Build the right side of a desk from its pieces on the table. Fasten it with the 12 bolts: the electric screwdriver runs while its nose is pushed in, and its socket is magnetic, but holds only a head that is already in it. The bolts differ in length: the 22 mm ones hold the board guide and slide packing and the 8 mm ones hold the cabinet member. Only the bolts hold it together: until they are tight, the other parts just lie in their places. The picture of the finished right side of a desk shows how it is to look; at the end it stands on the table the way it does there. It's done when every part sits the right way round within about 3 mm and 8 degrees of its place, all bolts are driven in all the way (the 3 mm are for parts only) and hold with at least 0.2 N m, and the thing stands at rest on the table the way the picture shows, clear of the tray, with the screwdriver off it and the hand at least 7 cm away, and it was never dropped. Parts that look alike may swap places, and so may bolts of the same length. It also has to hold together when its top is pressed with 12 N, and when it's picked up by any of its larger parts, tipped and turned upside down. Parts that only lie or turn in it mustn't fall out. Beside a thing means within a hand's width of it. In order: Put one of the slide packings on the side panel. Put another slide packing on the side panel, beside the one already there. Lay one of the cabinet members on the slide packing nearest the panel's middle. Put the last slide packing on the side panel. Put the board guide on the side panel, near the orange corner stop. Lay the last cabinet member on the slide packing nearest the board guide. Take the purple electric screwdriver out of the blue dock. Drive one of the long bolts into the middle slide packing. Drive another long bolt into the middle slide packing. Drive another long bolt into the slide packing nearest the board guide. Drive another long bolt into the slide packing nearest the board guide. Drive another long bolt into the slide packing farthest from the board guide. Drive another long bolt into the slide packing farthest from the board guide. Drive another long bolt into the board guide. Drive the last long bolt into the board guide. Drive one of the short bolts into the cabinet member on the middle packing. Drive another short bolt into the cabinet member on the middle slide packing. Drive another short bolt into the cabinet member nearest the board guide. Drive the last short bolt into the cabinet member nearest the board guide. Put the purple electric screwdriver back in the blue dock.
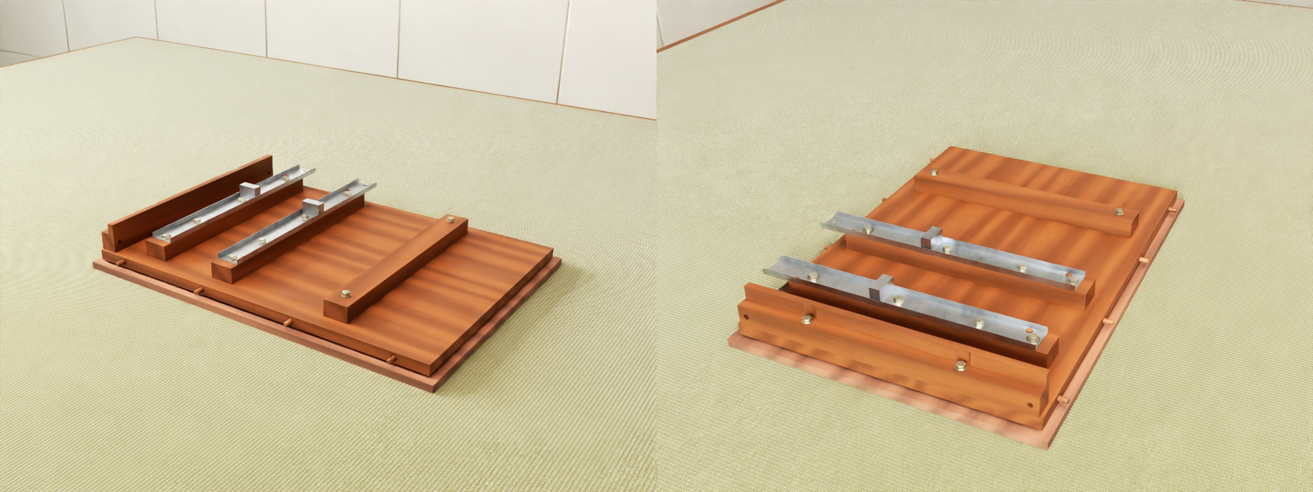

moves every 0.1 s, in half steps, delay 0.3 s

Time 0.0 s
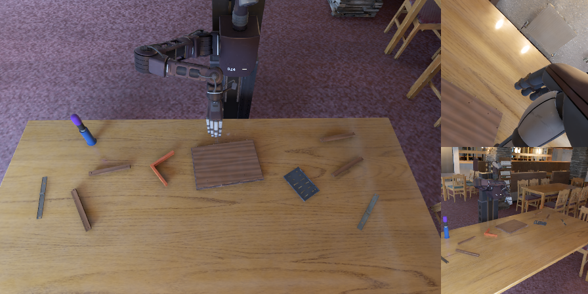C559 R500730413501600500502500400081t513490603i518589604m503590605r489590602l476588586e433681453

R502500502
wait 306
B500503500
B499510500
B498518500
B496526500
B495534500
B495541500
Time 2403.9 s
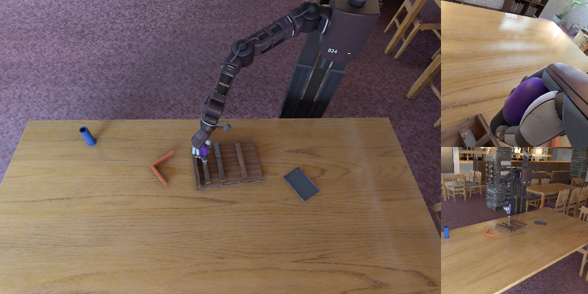C559 R485748390515597482423500436023t512521604i519556605m505557604r491536547l482535542e525688472

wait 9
R504498504
hold
R504502506
R506504506
R506506506
R506506506
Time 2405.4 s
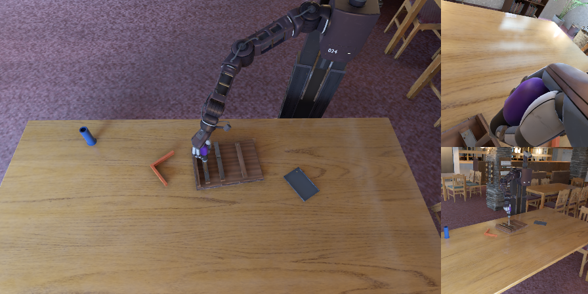C559 R485749390515597482423500436023t512521604i519556605m505557604r491536547l482535542e525688473

R504504506
R504504504
R502502502
R502502502
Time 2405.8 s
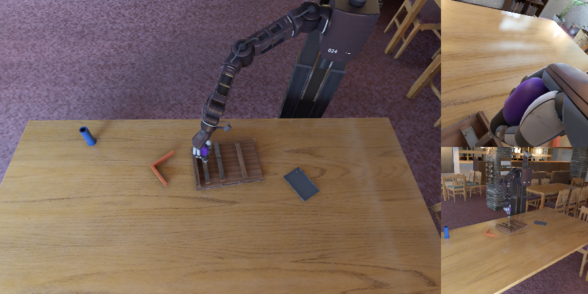C559 R486751390515597482423500436023t512521604i519556605m505557604r491536547l482535542e525689473

R502500502
R504500502
R504500502
R502502502
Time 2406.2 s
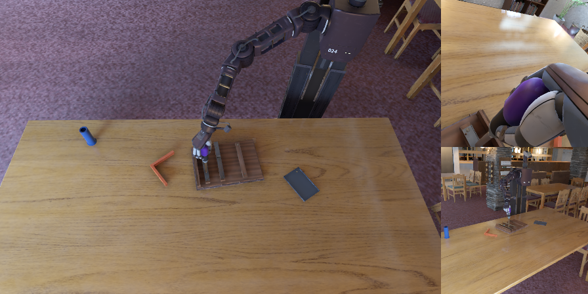C559 R486752391515597482423500436023t512521604i519556605m505557604r491536547l482535542e525690473

R502502502
R502500502
R502500502
R502500502
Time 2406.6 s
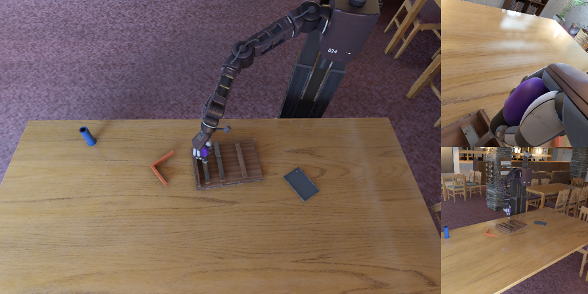C559 R486753391515597482423500436023t512521604i519556605m505557604r491536547l482535542e526691472

R504502502
R504500502
R504500504
R502496502
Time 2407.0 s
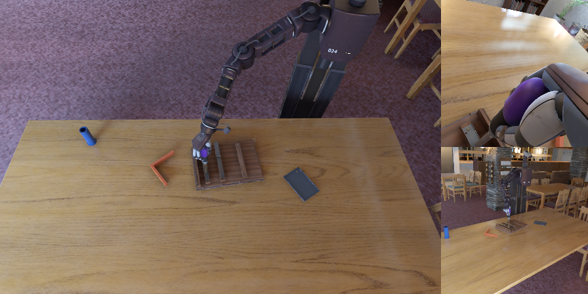C559 R485754390515597482423500436023t512521604i519556605m505557604r491536547l482535542e526691472

hold
hold
R504496502
hold
